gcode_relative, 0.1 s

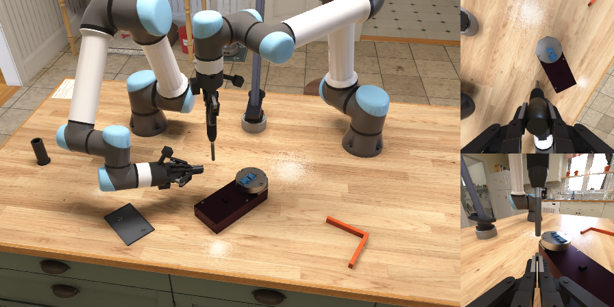R 411 -141 110, -49 85 -18, 87 50 0, 2. L 382 -88 309, 0 0 -100, 92 40 0, 30. Camera 1408 142 1025, -76 -13 -64, -16 99 -1

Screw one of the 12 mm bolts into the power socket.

T1 G91 G1 X0.0 Y0.1 Z0.0 A0.0 B0.0 C0.0 S0.0
T2 G91 G1 X2.6 Y-9.7 Z2.0 A-0.3 B-0.4 C-4.4 S0.0
